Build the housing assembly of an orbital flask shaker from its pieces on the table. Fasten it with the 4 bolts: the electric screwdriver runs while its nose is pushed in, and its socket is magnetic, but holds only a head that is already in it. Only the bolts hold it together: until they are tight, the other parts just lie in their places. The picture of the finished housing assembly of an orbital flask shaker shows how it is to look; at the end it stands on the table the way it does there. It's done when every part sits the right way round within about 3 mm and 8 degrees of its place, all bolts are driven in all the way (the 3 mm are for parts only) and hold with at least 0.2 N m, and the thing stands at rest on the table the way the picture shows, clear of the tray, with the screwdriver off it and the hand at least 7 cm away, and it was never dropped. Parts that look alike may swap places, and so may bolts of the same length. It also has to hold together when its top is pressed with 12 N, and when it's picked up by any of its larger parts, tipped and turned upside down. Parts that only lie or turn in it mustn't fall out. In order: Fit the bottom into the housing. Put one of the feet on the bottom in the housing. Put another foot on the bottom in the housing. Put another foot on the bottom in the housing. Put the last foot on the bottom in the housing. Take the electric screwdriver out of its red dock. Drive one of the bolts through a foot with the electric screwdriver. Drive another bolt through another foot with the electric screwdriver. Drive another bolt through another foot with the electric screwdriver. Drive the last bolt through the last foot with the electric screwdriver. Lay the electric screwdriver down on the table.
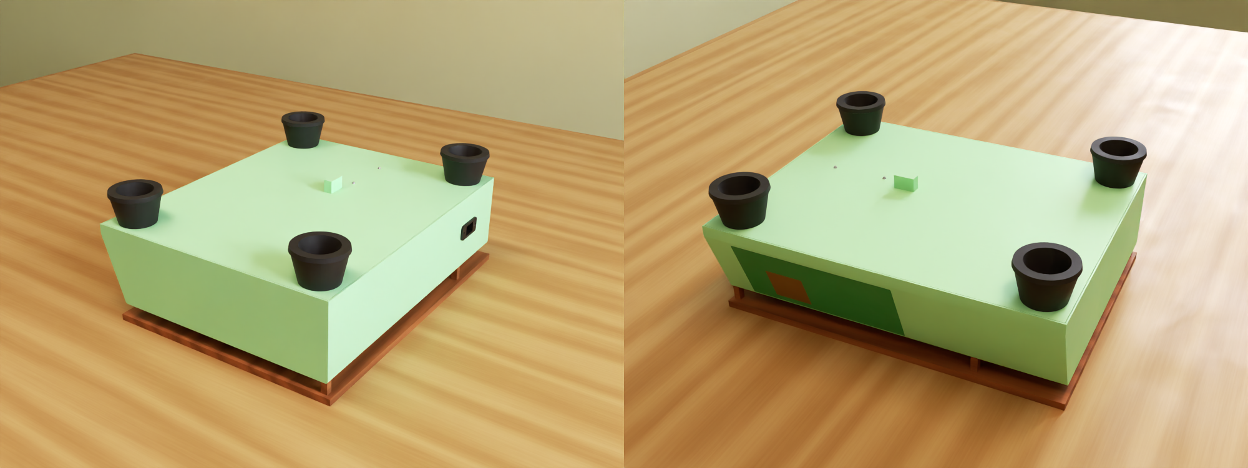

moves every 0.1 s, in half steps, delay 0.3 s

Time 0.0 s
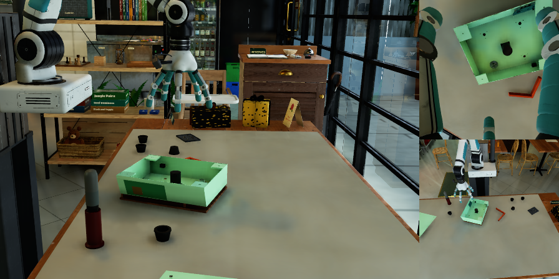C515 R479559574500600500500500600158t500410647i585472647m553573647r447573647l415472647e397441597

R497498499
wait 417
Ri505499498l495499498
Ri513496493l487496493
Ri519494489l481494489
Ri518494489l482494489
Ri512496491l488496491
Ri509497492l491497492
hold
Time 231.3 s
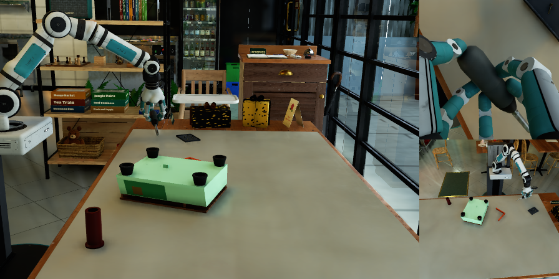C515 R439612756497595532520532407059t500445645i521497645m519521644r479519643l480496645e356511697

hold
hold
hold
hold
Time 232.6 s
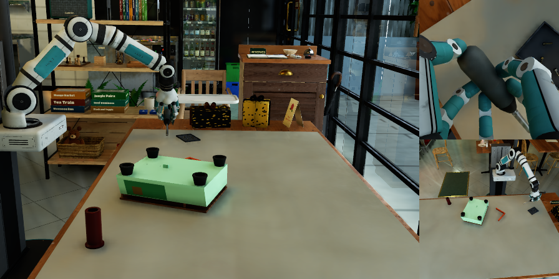C515 R458614780496593536515536408059t500445645i521497645m519521644r479519643l480496645e376513717

Ri455494465 B529531500
B521523500
B512513500
hold
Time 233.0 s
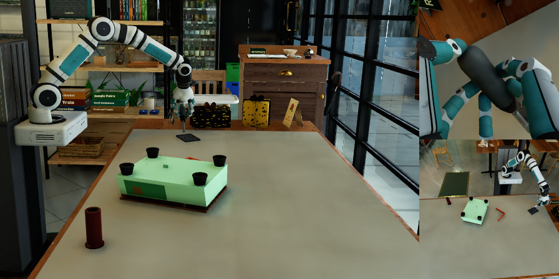C515 R473614795496593536515536408059t500445645i521497645m519521644r479519643l480496645e392512734

hold
hold
hold
hold
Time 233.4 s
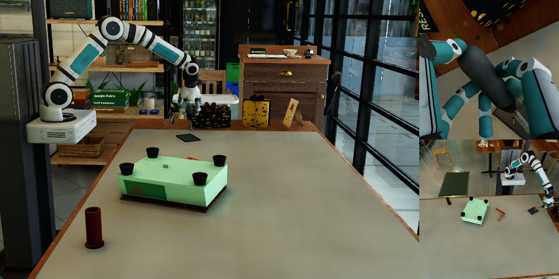C515 R477613799496593536515536408059t500445645i521497645m519521644r479519643l480496645e395512737

hold
hold
hold
hold
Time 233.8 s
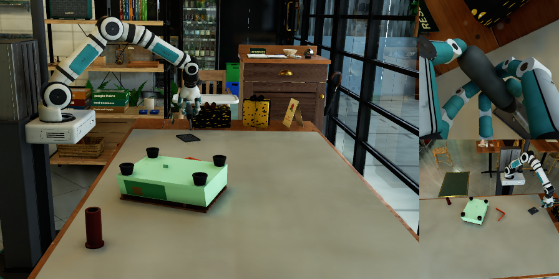C515 R477613799496593536515536408059t500445645i521497645m519521644r479519643l480496645e395513737

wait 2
R499498498
R500510496
R501522494
R502528496
R501522497
R498510497
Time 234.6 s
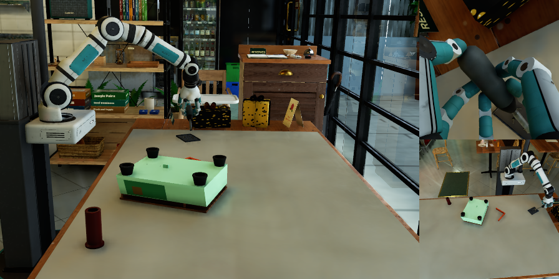C515 R477616799496593536515536408059t500445645i521497645m519521644r479519643l480496645e396514737

hold
R499496498
hold
hold
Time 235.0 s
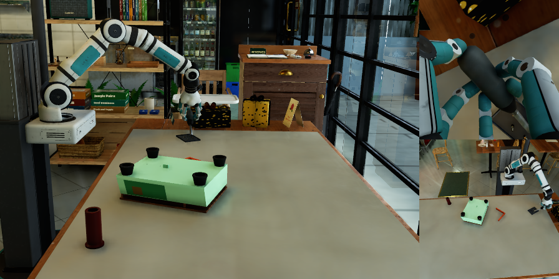C515 R478620799496593536515536408059t500445645i521497645m519521644r479519643l480496645e397515738

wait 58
R493498497
R485498495499500498500
R477500494497500499500
R475500490
R481502489
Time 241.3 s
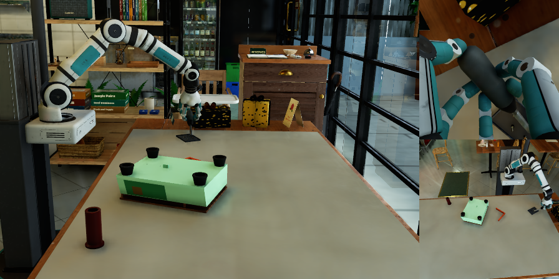C515 R477621799496593536515536408059t500445645i521497645m519521644r479519643l480496645e397514738

R490506488
R497508488
R499506491
R498504494
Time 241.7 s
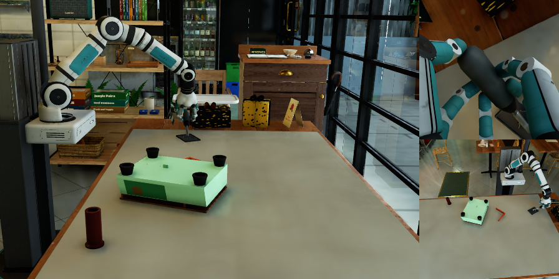C515 R473622797496594535515535408059t500445645i521497645m519521644r479519643l480496645e395512737

R498500494
R498498494
R498498494
R498498489
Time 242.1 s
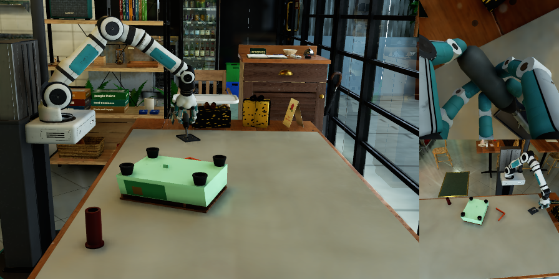C515 R473624795496594535515535407059t500445645i521497645m519521644r479518643l480496645e395513737

R499498484
R501498480
R502498477
R495498477502494499500
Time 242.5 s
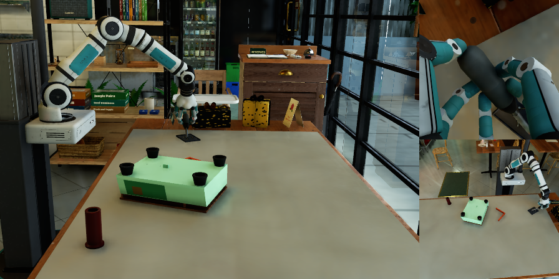C515 R473624794496594534515534407059t500445645i521497645m519521644r479518643l480496645e395512736

R483498485502484499500
R475496490503478501500
R470496491501476502500
R471498488501474502500
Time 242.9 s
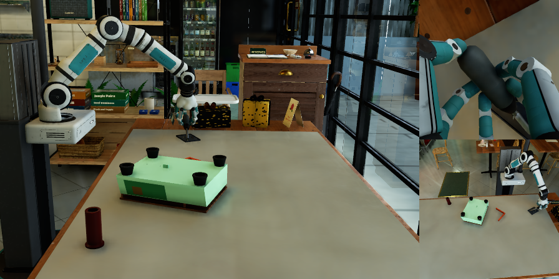C515 R473624789496594534518534408059t500445645i521497645m519521644r479518643l480496645e395511734

R471498488503474501500
R482496490502484499500
R505496497502504499500
R524496504501520502500
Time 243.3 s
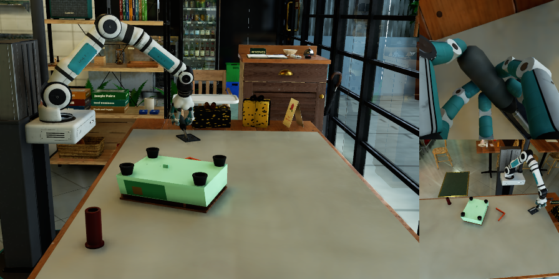C515 R466624787489594532535534413059t500445645i521497645m519521644r479518643l480496645e393510733

R532496506501528502500
R531494504502528499500
R528494503502526499500
R527496502502526499500
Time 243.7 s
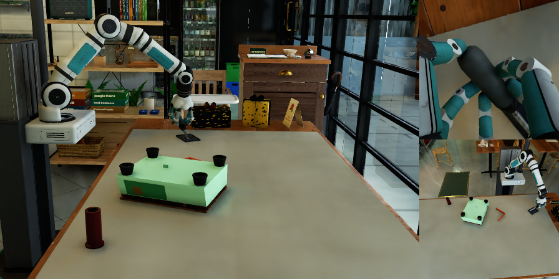C515 R469623787490594533530534411059t500445645i521497645m519521644r479518643l480496645e394511734

R527496502502526499500
R523496499500524500500
R522498498500522500500
R521498496502520499500
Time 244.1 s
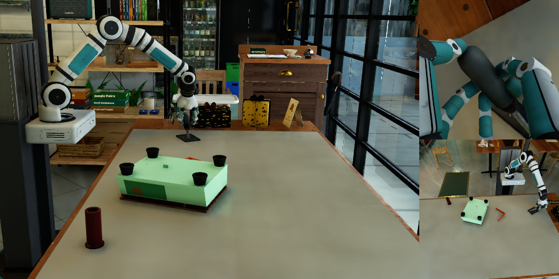C515 R476623789498594535511535407059t500445645i521497645m519521644r479518643l480496645e396512734

R522498493502520499500
R523500492500522500500
R525498491500524500500
R526496488502526499500
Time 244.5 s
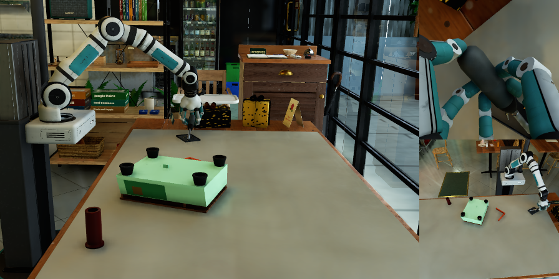C515 R481623788503594535496535406059t500445645i521497645m519521644r479518643l480496645e397513734

R525494487502526499500
R519494485502524499500
R514496489501518497500
hold
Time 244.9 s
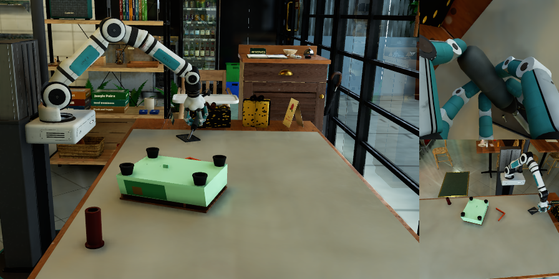C515 R487624786510594533478534409059t500445645i521497645m519521644r479518643l480496645e398514734

R489496502500492500500
R477498508500480500500
R471498507502476499500
R475498502502480499500
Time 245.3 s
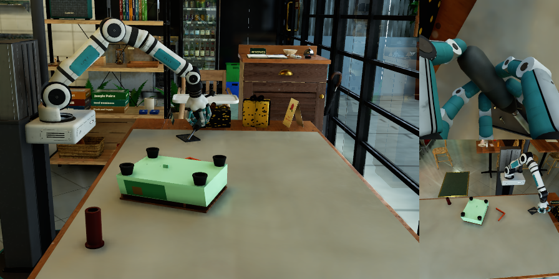C515 R490623785513594532469534411059t500445645i521497645m519521644r479518643l480496645e398514733

R486498497
R501500494501504497500
R517500489496522491500
R527500483494536483500
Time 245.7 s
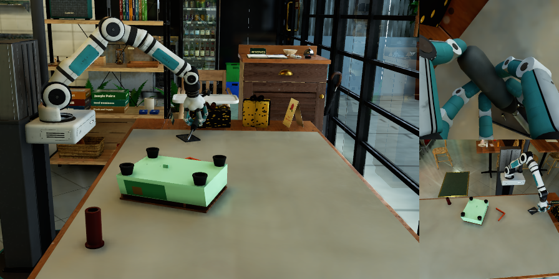C515 R485624786509594533484534408058t500445645i521497645m519521644r479518643l480496645e397513733

R531502478491542479500
R531502478490542480500
R529502479489540483500l544487466
R523502480490536485500t500532490
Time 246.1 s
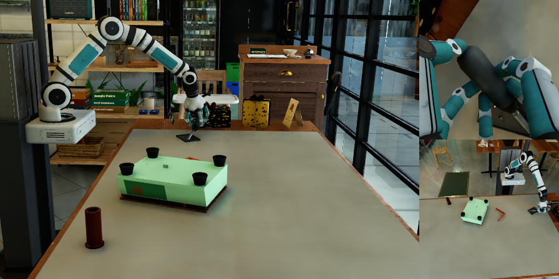C515 R490624784523594527470533411058t500445645i521496645m520521644r479518643l480496645e395512734

R512502485494522490500
R500502488498508497500
R499502487503504505500
R504504483505504511500
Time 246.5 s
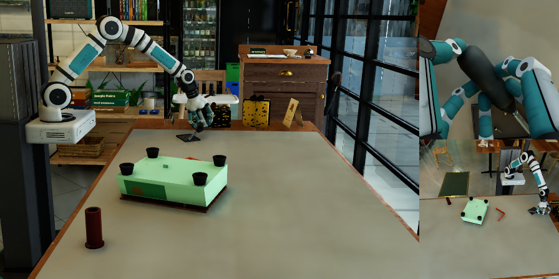C515 R497625780539591511450531419058t500445645i521496645m519520644r479518643l480496645e395512737

R510508482507508519500
R514510481509510525500m464489480
R518510479512512526500l544489465
R518510479513512525500
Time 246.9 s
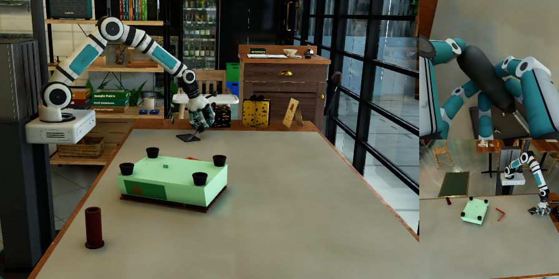C515 R499625779532594512444529423058t500444645i520496645m519520644r478518643l480495645e398514736

R513508480515508524500
R510508482517506522500
R510506482517504520500
R510504482519504519500
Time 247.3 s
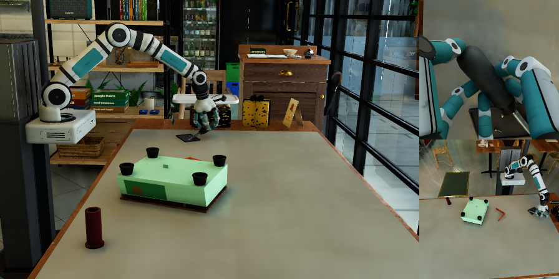C515 R503627776517597518434525429058t500444645i520496645m519520644r478517643l480495645e406522734

R506504484521504518500
R504502483522502516500
R504502483522502516500
R503502486521502515500
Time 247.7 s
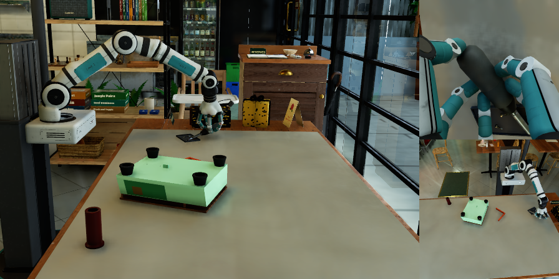C515 R505628774503595530428523435058t500444645i520496645m519520644r478517643l480495645e413529730

hold
R499498498506500501500
R499496503
R499496503
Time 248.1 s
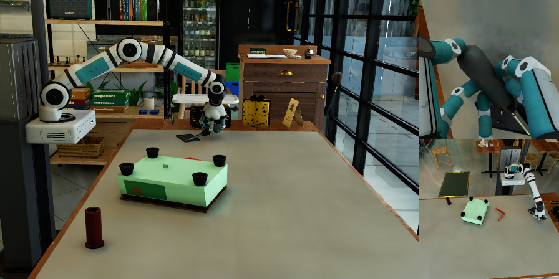C515 R507629772493590543424523439058t500444645i520496645m519520644r478517643l480495645e417534727

R499490503502498496500
R498484504504496495500
R497480502506496494500
R498480504506496494500
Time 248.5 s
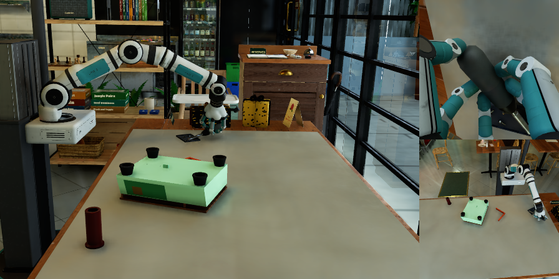C515 R507628773493589544424524439058t500445645i520496645m519520644r478518643l480495645e417535727

R504480509504496495500
R509480513502496496500
R512480516502496496500
R511480514502496496500
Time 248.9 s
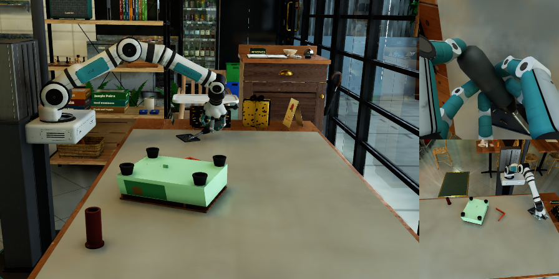C515 R507625774495588547427529438058t500445645i520496645m519520644r478518643l480495645e416533727

R505488508
hold
hold
hold
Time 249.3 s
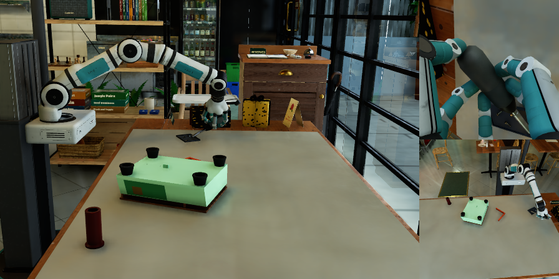C515 R510622778496588548430532436058t500445645i520496645m519520644r478518643l480495645e417534728

hold
hold
hold
hold
hold
hold
hold
hold
hold
hold
hold
hold
hold
hold
hold
hold
hold
hold
hold
hold
hold
Rr538494482
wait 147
Rm464490480
hold
hold
hold
hold
hold
hold
hold
hold
hold
hold
hold
hold
hold
hold
hold
hold
hold
hold
hold
hold
hold
hold
hold
hold
hold
hold
hold
hold
hold
hold
hold
hold
hold
hold
hold
hold
hold
hold
hold
hold
hold
hold
hold
hold
hold
hold
hold
hold
hold
hold
hold
hold
hold
hold
hold
hold
hold
hold
hold
hold
hold
hold
hold
hold
hold
hold
hold
hold
hold
hold
hold
hold
hold
hold
hold
hold
hold
hold
hold
hold
hold
hold
hold
hold
hold
hold
hold
hold
hold
hold
hold
R493488500501494497500
R484476505500486496500
R468470516499474491500
R452474529499460487500
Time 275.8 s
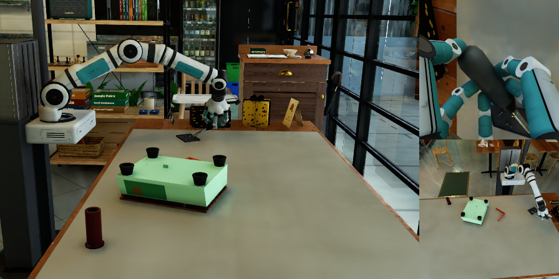C515 R510622778496587548430532436058t500445645i520496645m519520644r478518643l480495645e417534728

R441478538498450482500
R435480544497446481500
R432484546496442479500
R432488546496440479500
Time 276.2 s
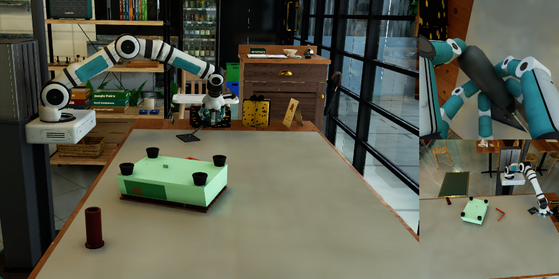C515 R500617784492588546456538419058t500445645i520496645m519520644r478518643l480495645e412527731

R432492546499442479500
R433494548499444479500
R437498543497448481500
R447502536497456485500
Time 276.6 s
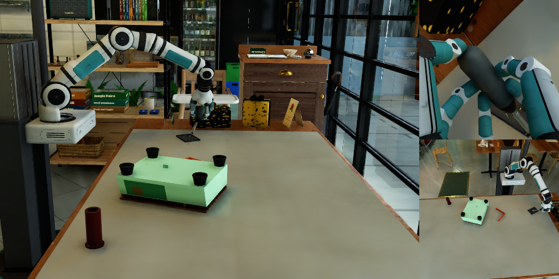C515 R487615793488591540496540408058t500445645i520496645m519520644r478518643l480495645e404520736

R463512524498468489500
R479524511498484494500
R489522502499494498500
hold
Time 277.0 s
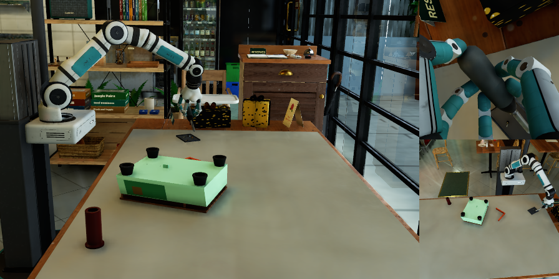C515 R474616802487593534535537414058t500445645i520496645m519520644r478518643l480495645e398516740

hold
hold
hold
hold
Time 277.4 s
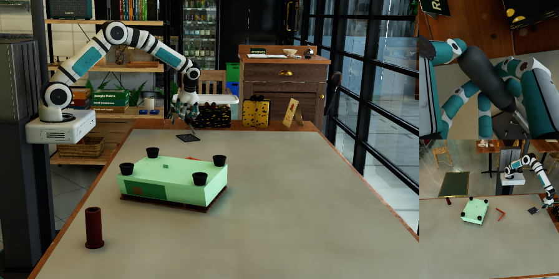C515 R472620803486594533540535415058t500445645i520496645m519520644r478518643l480495645e399517741

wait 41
Rr538493481l544489464
hold
hold
hold
hold
hold
hold
hold
hold
R490498495502498499500
R482500490502494499500
R475500487500492500500
R474498488499494498500
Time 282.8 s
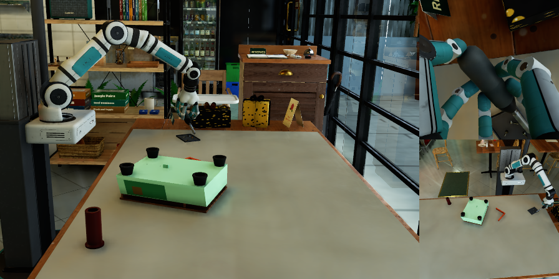C515 R472620803486593533540536415058t500445645i520496645m519520644r478518643l480495645e398517740

R480500487499496498500
R490506485500496500500
R498510489
R500508493
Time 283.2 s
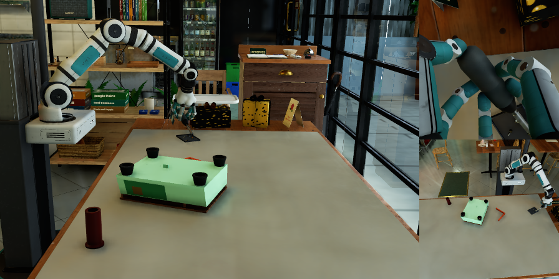C515 R467621801486593533544535417058t500445645i520496645m519520644r478518643l480495645e396514739

R501502494
R500498493
R500498493
R499498491
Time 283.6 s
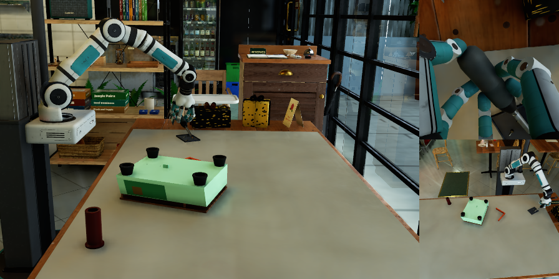C515 R467623799485593532545536418058t500445645i520496645m519520644r478518643l480495645e397515739

R501496487
R505496485
R505498482
R507498481
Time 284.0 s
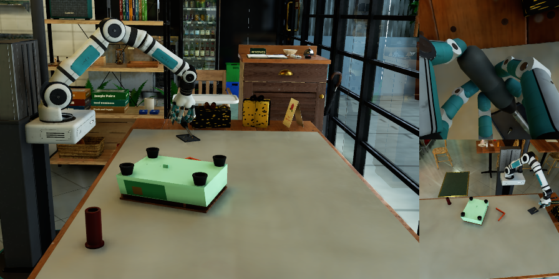C515 R468623797485594532545535418058t500445645i520496645m519520644r478518643l480495645e397514738

R506498480
R506498480
R505498482
R507498481
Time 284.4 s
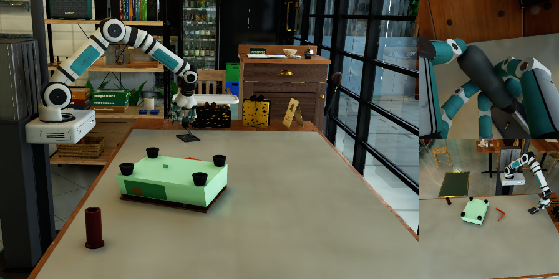C515 R469623794485594532545535418058t500445645i520496645m519520644r478518643l480495645e397515737

R515498490500510500500
R523496502500522500500
R518498505503518501500
hold
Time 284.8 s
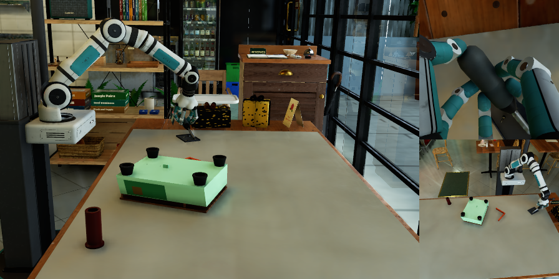C515 R472623790486594532542535416058t500445645i520496645m519520644r478518643l480495645e398515736

R499496498r538494482
R499496498
hold
hold
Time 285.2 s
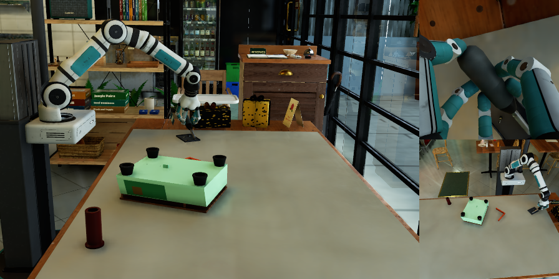C515 R475623791489594533535535413058t500445645i520496645m519520644r478517643l480495645e399516736

R507498500500508500500
R520498501500520500500
R527498502502526499500
R529496500502528499500
R531496499502528499500
R531496499502528499500
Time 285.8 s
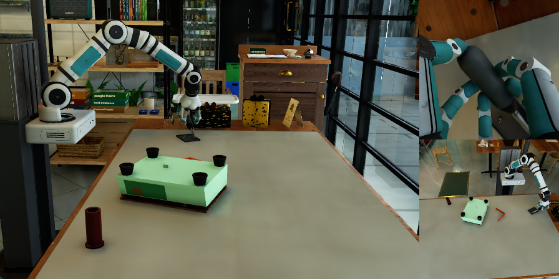C515 R479623792493594534524535409058t500445645i520496645m519520644r478517643l480495645e400516736

R515496497502514499500
R490494495502492499500
R472494494500478500500
R470496493500474500500
